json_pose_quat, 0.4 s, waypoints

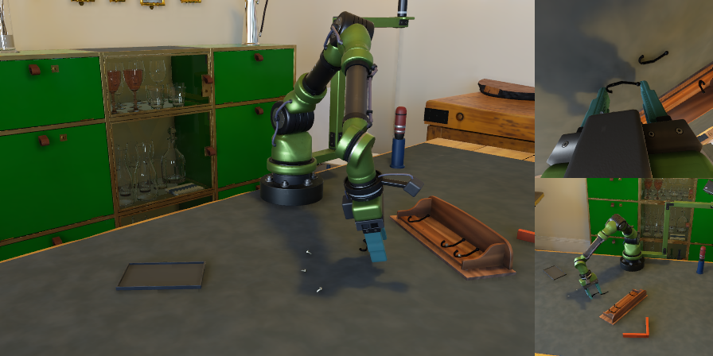R 400 -166 37, 4 35 -94, -57 78 27, 53. Camera 920 -933 443, -71 65 -29, 68 74 0
{"arm": {"position": [0.400, -0.166, 0.037], "rotation": [0.071, -0.291, 0.940, 0.163], "gripper": 0.053}}

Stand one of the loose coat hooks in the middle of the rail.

{"arm": {"position": [0.400, -0.137, 0.042], "rotation": [0.284, -0.393, 0.823, 0.296], "gripper": 0.049}}
